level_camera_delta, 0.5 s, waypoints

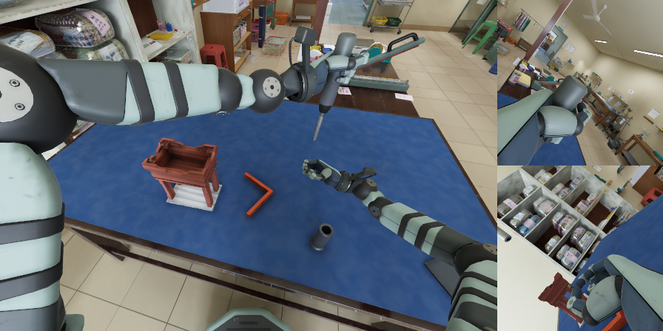R 166 451 383, -90 -26 -36, -38 4 92, 0, tips 15 32 90, 16 43 92, 5 37 56, -8 35 50. L 217 147 368, 98 -2 -22, -22 1 -98, 0, tips 29 -55 85, 17 -33 55, 4 -33 55, -8 -30 51. Base. Head 0 48. Camera 1377, 0 75 67, 100 0 0

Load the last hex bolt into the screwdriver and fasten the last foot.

R499486500501506506501t501503499i500498499m500500500r500500500 L500499500500500500500t499499500i501494492m500493493r499491494 B500500500
